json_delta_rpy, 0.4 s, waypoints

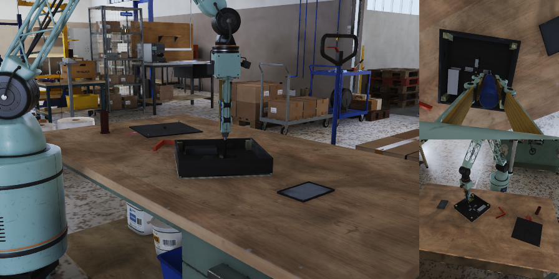R 250 -638 159, 1 0 -100, -96 -28 -1, 31. Base. Camera -1141 -808 419, 96 15 -22, 16 -99 0

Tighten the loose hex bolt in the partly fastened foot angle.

{"arm": {"position": {"x": 0.0, "y": 0.1, "z": -2.7}, "rotation": {"roll": -0.2, "pitch": 0.3, "yaw": -0.2}, "grip": 0.12}, "base": {"forward": 0.3, "left": 0.4, "turn_left": 0.0}}
